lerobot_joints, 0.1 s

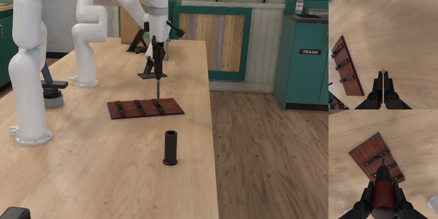R joints 11 9 28 101 -5 71 52, 478 -22 265, 1 0 -100, -21 -98 0, 34. L joints -99 43 83 137 -16 64 -10, 387 344 90, -27 -52 -81, 12 82 -56, 2. Camera 629 -1479 593, -8 93 -37, 100 9 2
{"right_j1.pos": 10.9, "right_j2.pos": 8.7, "right_j3.pos": 27.6, "right_j4.pos": 101.4, "right_j5.pos": -4.7, "right_j6.pos": 70.5, "right_j7.pos": 51.8, "right_grip.pos": 39, "left_j1.pos": -99.1, "left_j2.pos": 42.5, "left_j3.pos": 83.0, "left_j4.pos": 136.8, "left_j5.pos": -16.3, "left_j6.pos": 63.5, "left_j7.pos": -10.3, "left_grip.pos": 2}

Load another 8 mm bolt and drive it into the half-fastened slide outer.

{"right_j1.pos": 14.2, "right_j2.pos": 7.5, "right_j3.pos": 29.3, "right_j4.pos": 98.9, "right_j5.pos": -4.3, "right_j6.pos": 74.2, "right_j7.pos": 63.9, "right_grip.pos": 0, "left_j1.pos": -86.4, "left_j2.pos": 40.5, "left_j3.pos": 77.8, "left_j4.pos": 132.1, "left_j5.pos": -7.3, "left_j6.pos": 65.2, "left_j7.pos": 8.4, "left_grip.pos": 0}
